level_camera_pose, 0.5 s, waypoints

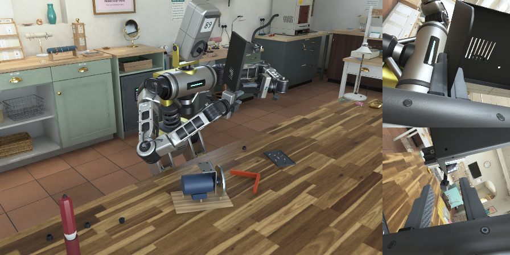R 212 434 1407, 61 -6 79, 13 -98 -18, 36. L 250 421 1539, -94 -7 -34, 13 -98 -17, 1. Base. Camera 1531, 0 38 93, 100 0 0
R553609602561494579513402482036 L562605635406493466513402483001 B500500500

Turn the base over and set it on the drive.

R569608623562493578513403482036 L562605635406492467514402484000
